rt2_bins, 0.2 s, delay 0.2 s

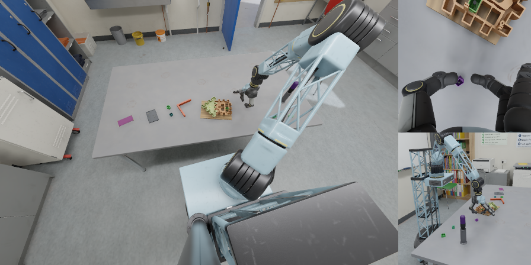R 608 -351 54, 2 8 -100, 100 7 2, 25, tips 0 -25 158, 30 122 159, 0 23 160, -30 125 157. Base. Camera 3 186 878, 47 -13 -88, -26 -96 0

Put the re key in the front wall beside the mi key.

0 129 117 126 124 130 75 213 128 128 128 128 128 128 128 128 128 128 128 128 128 128 128
